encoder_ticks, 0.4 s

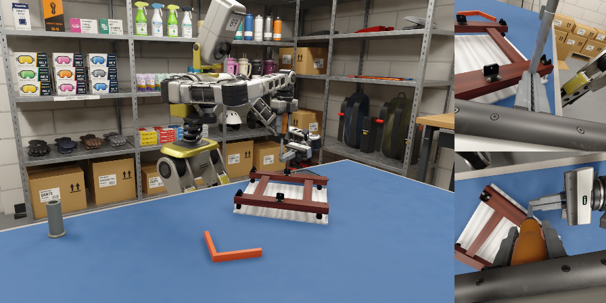R joints 92 3 -81 88 -88 99 -80, 389 66 228, -1 0 -100, 25 97 0, 35. L joints 28 36 -39 84 122 -79 91, 390 77 98, -26 -94 -22, -96 26 0, 1. Torso joints 386. Base. Camera 1036 -1170 507, -58 77 -26, 80 60 1
3091,2079,1123,3048,1044,3174,1141,35,2365,2460,1609,3007,3432,1153,3081,1,386,0,0,2048

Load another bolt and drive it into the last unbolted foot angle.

3094,2081,1125,3053,1045,3175,1146,0,2364,2460,1611,3009,3437,1153,3080,0,386,0,0,2048
